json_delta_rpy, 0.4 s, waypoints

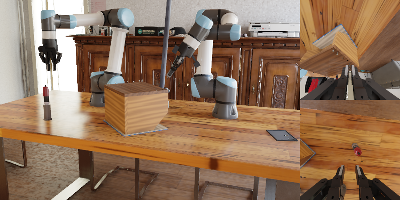R 480 -482 302, 0 0 -100, 11 -99 0, 27. L 465 198 303, 18 -51 -84, 95 30 3, 6. Camera 1868 602 491, -92 -33 -22, -34 94 0

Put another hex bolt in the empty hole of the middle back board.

{"right": {"position": {"x": 0.0, "y": -0.1, "z": -0.1}, "rotation": {"roll": 0.2, "pitch": 0.0, "yaw": 0.1}}, "left": {"position": {"x": 15.6, "y": -79.1, "z": -9.7}, "rotation": {"roll": -12.5, "pitch": -2.6, "yaw": -0.7}, "grip": 0.00}}
